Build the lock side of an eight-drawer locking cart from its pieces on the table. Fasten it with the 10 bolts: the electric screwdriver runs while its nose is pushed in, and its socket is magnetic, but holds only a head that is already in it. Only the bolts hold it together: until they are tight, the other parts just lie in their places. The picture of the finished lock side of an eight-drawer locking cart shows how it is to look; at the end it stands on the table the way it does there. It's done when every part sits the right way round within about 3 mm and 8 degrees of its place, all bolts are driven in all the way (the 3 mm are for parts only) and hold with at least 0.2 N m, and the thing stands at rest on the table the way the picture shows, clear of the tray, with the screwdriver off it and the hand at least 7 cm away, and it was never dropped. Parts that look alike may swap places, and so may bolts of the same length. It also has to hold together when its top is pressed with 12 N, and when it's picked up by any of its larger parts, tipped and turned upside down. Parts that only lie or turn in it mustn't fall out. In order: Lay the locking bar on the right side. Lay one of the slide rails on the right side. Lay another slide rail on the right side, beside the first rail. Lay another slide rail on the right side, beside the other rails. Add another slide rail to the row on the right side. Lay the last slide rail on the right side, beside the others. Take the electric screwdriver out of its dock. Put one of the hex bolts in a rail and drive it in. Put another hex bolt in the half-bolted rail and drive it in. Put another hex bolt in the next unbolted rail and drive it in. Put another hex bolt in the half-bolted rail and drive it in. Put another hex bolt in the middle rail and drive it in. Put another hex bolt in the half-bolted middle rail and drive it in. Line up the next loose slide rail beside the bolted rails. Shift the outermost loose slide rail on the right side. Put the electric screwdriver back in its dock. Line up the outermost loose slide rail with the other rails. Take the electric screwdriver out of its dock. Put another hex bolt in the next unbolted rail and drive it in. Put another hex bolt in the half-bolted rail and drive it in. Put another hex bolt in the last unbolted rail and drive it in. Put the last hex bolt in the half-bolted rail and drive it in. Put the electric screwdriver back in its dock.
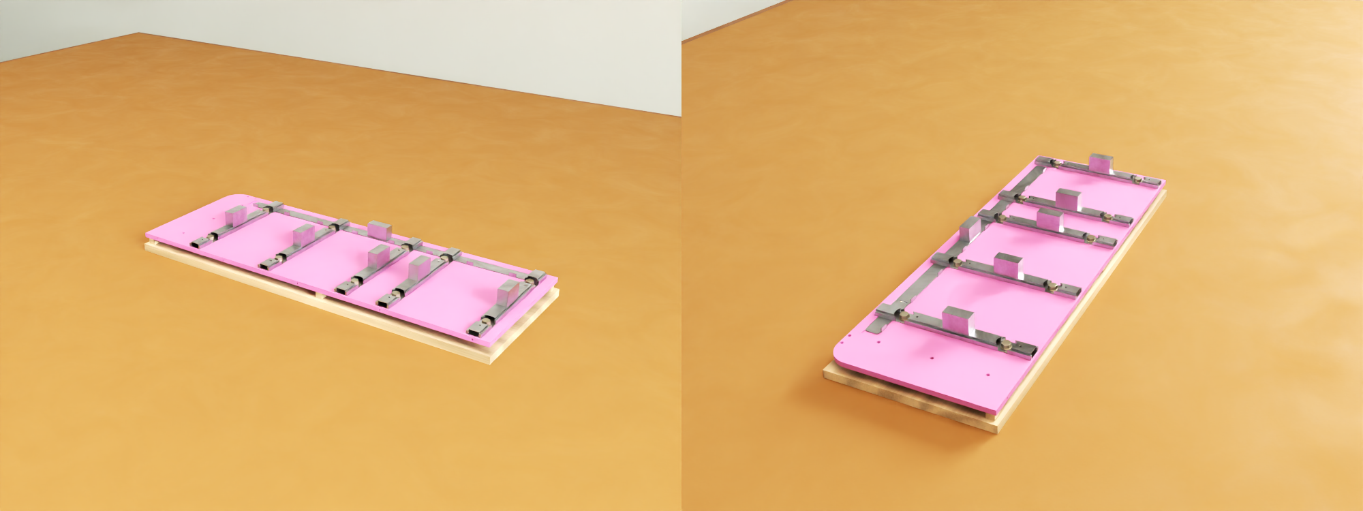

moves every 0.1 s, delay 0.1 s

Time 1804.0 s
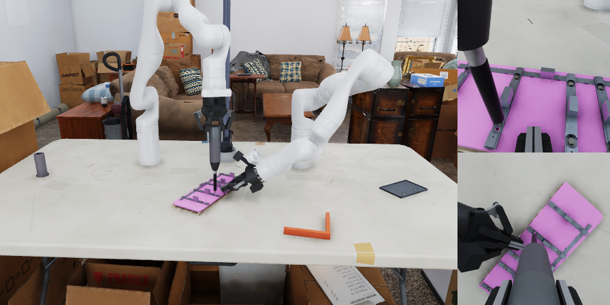C519 R492591546500600501401500484038e445480602 L500639552421554529534501594000e611534538

hold
hold
hold
hold
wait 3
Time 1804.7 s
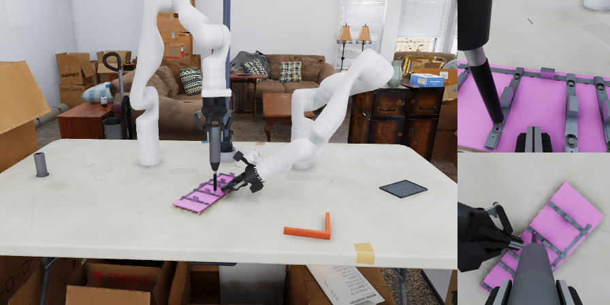C519 R492591546500600501401500484038e445480602 L500639552421553529534501594000e611534538

hold
hold
hold
hold
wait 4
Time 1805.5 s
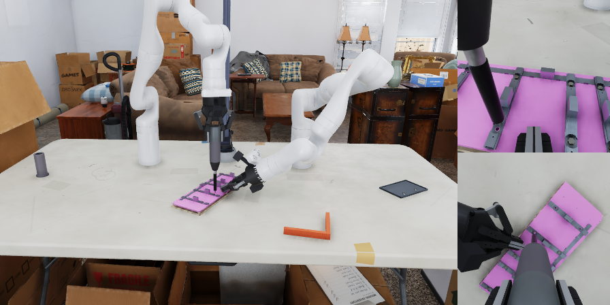C519 R492591546500600501401500484038e445480602 L500639552421553529534501594000e611534538

hold
hold
hold
hold
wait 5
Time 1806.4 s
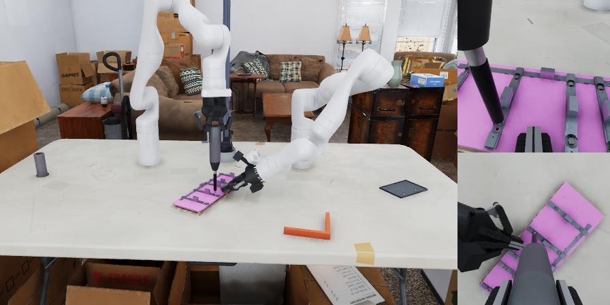C519 R492591546500600501401500484038e445480602 L500639552421553529534501594000e611534538

hold
hold
hold
hold
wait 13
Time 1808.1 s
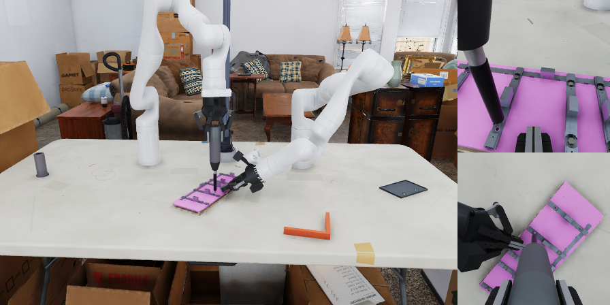C519 R492591546500600501401500484038e445480602 L500639552421553529534501594000e611534538

hold
hold
hold
hold
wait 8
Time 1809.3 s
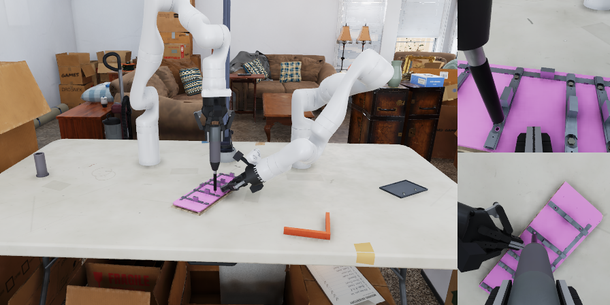C519 R492591546500600501401500484038e445480602 L500639552421553529534501594000e611534538

hold
hold
hold
hold
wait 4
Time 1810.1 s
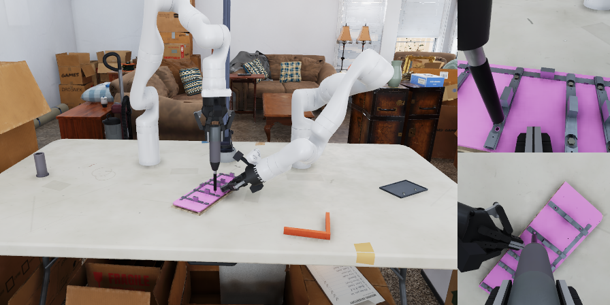C519 R492591546500600501401500484038e445480602 L500639552421553529534501594000e611534538

hold
hold
hold
hold
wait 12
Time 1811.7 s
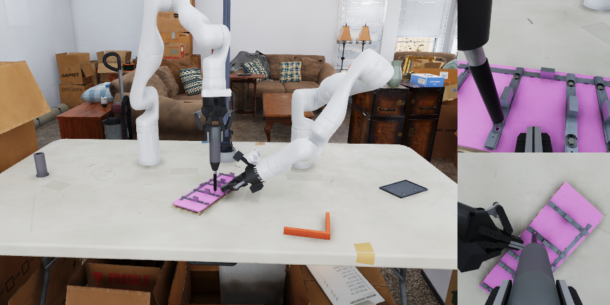C519 R492591546500600501401500484038e445480602 L500639552421553529534501594000e611534538

hold
hold
hold
hold
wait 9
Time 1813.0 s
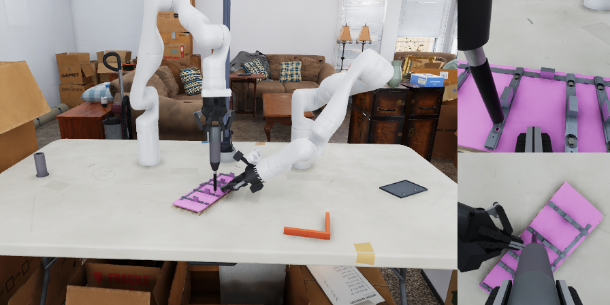C519 R492591546500600501401500484038e445480602 L500639552421553529534501594000e611534538

hold
hold
hold
hold
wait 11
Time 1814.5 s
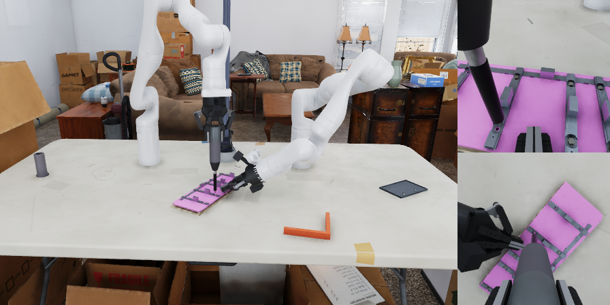C519 R492591546500600501401500484038e445480602 L500639552421553529534501594000e611534538

hold
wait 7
R500499499
hold
R500500498
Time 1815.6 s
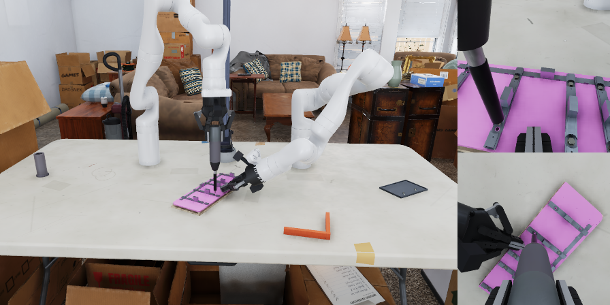C519 R492591546500600501401500484038e445481602 L500639552421553529534501594000e611534538

R500501498
R500502498
R500502499
hold
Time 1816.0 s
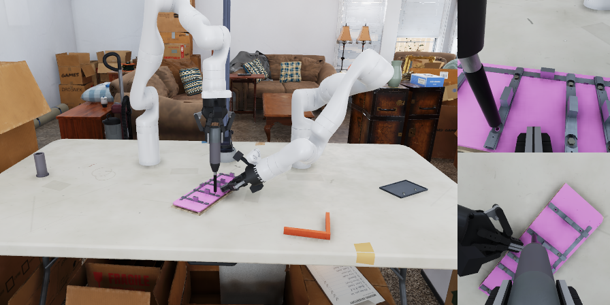C519 R492592546500600501401500484038e445481601 L500639552421553529534501594000e611534538

hold
hold
hold
hold
hold
hold
hold
R500499500
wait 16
R500499500
R500501500
R499503499
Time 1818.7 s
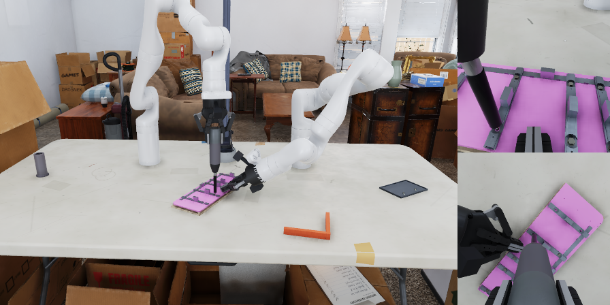C519 R492592546500600501401500484038e446481601 L500639552421553529534501594000e611534538

R499505499
R500504499
R500503500
hold
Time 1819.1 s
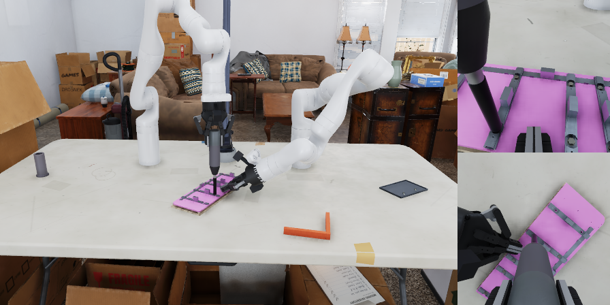C519 R492594545500600501401500484038e446481600 L500639552421553529534501594000e611534538

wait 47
R500500500
R500501500
R500503500
R500504500
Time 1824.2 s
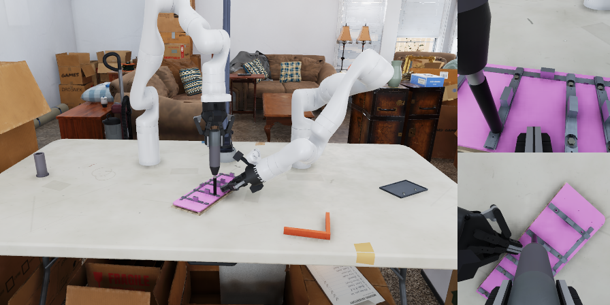C519 R492594545500600501401501484038e446481600 L500639552421553529534501594000e611534538

hold
hold
hold
R500503500
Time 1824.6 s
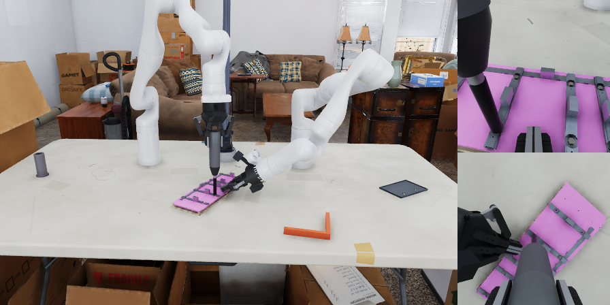C519 R492595545500600501401500484038e446482600 L500639552421553529534501594000e611534538

hold
hold
R500503500
hold
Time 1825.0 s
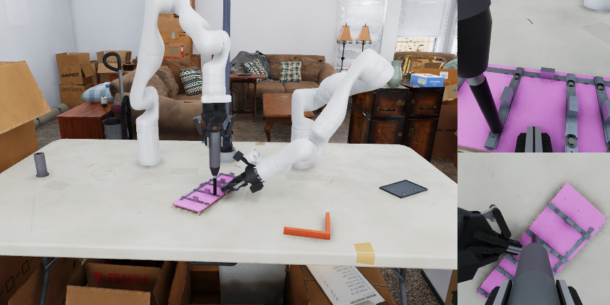C519 R492595545500600501401500484038e446482600 L500639552421553529534501594000e611534538

hold
R500503500
hold
R500504500
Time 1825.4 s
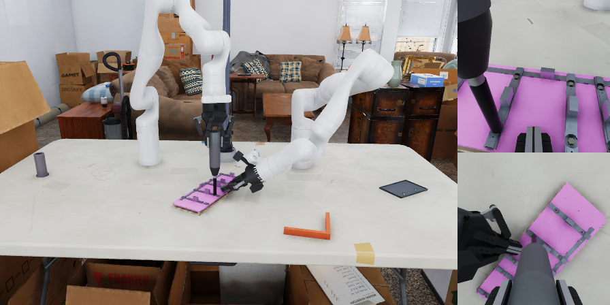C519 R492595545500600501401500484038e446482600 L500639552421553529534501594000e611534538

hold
hold
hold
hold
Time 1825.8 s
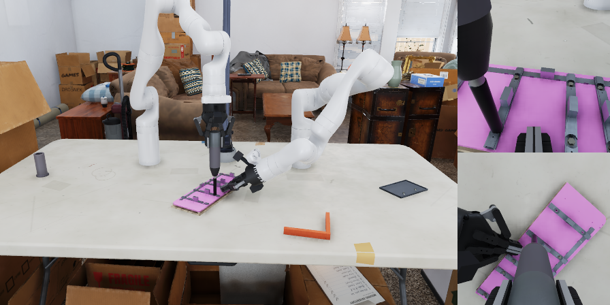C519 R492595545500600501401500484038e446482600 L500639552421553529534501594000e611534538

hold
hold
R499504500
hold
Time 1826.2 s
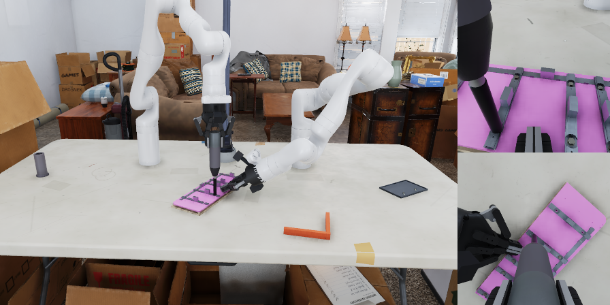C519 R492595545500600501401500484038e446482600 L500639552421553529534501594000e611534538

hold
hold
R500503500
hold
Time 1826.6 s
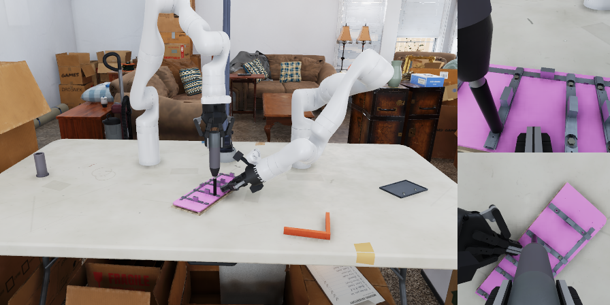C519 R492596545500600501401501484038e446482600 L500639552421553529534501594000e611534538

hold
hold
hold
hold
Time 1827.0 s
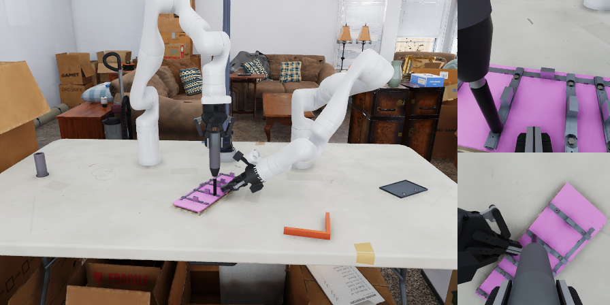C519 R492596545500600501401500484038e446482600 L500639552421553529534501594000e611534538

hold
hold
hold
hold
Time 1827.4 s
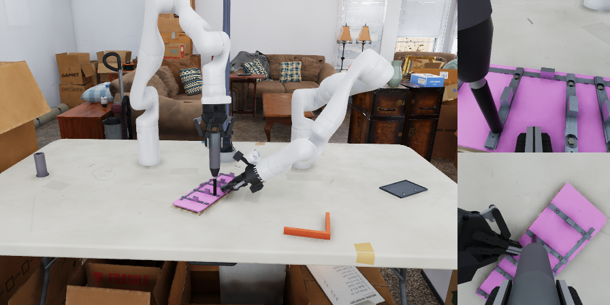C519 R492596545500600501401500483038e446482600 L500639552421553529534501594000e611534538

hold
hold
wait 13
R500499499
R500496499
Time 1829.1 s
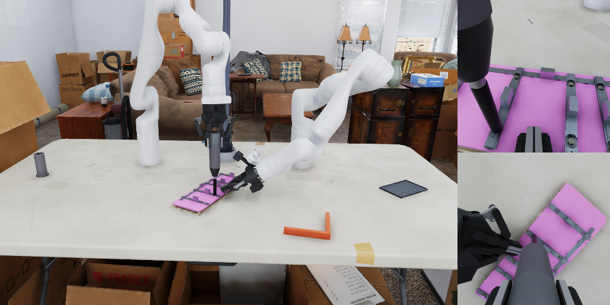C519 R492596545500600501401500484038e446482600 L500639552421553529534501594000e611534538

R500494500
R500491500
R500487500
R500485501 L500503500500500499509
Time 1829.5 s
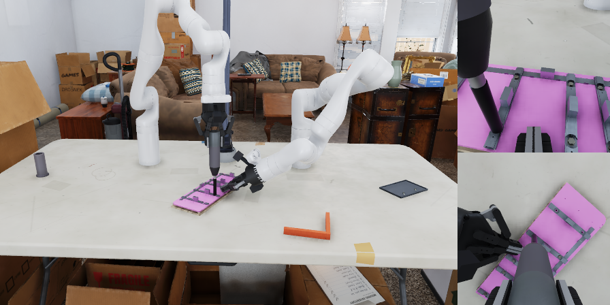C519 R492594545500600501401501484038e446481600 L500639552421553529534501594000e611534538

R500488503 L500501500
R500489504 L501496500
L506487498
L511479496501499499505
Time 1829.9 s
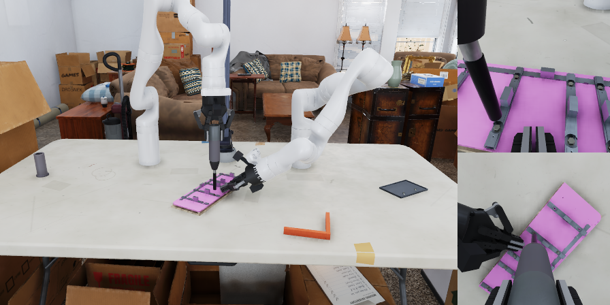C519 R492589546500600501401500484038e444480602 L500638552421554529534500594006e610533539

L515480494506495496500
L517484494511492493500e489467516
R500498500 L519487493513490491500
L520489493513489491500
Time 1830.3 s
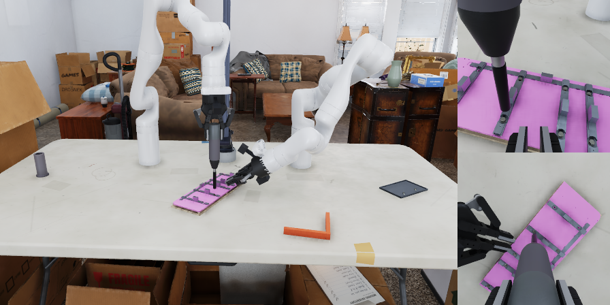C519 R492589547500600501401500484038e444480602 L506630550422556528528491596011e610521545

L521491494513489491500
L521493495513489491500
L522494497513489491500
L524495499513489491500
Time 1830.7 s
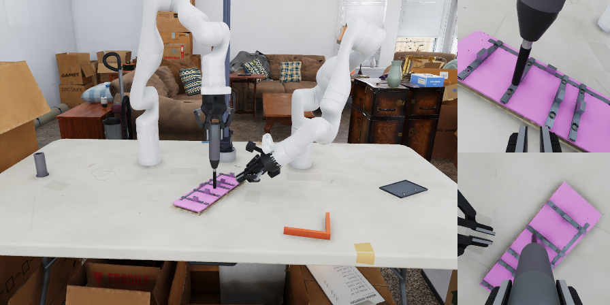C519 R492589547500600501401500484038e444480602 L516626547426561527507467594011e605508553

L525496499513488492500
L524497499512488492500
L524498500512488491500
L523499502512488491500
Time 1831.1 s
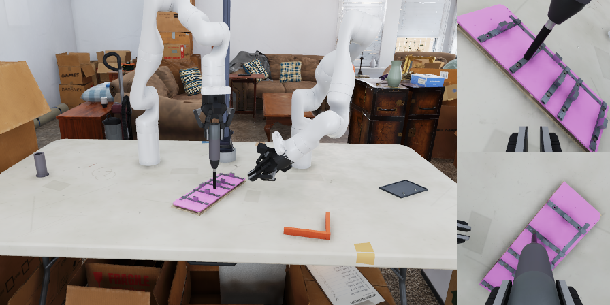C519 R492589547500600501401500484038e444480602 L525625547428565525488453587011e604503557

L523500503512488491500
L524500504512488492500
L524500505511487492500
L524501505511487492500
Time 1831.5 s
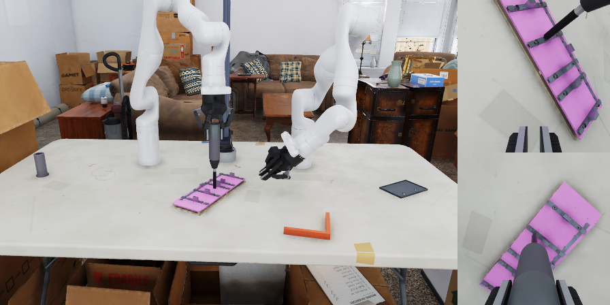C519 R492589547500600501401500484038e444480602 L535624548432569525467441574011e602499562

L524500503511487492500
L524500503512486491500
L523499504511486491500
L523499505511487492500
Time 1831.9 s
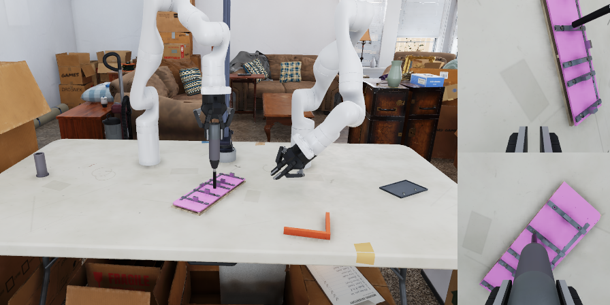C519 R492589547500600501401500484038e444480602 L546624550435573523446435554011e601495565

L524499503510486492500
L524500503510486492500
L523499504510486492500
L523500504510486492500
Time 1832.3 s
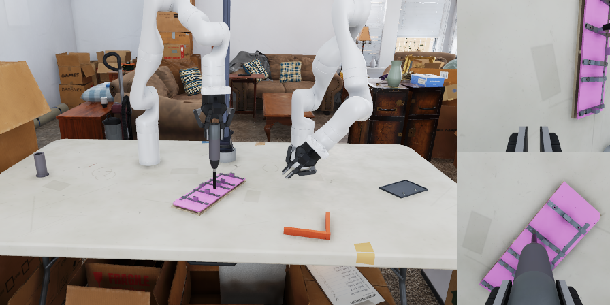C519 R492589547500600501401500484038e444480602 L556624552439577521430436531011e600492569

L523499503510485492500
L523499504510485492500
L523499503509485492500e493496504
L523500503509485493500
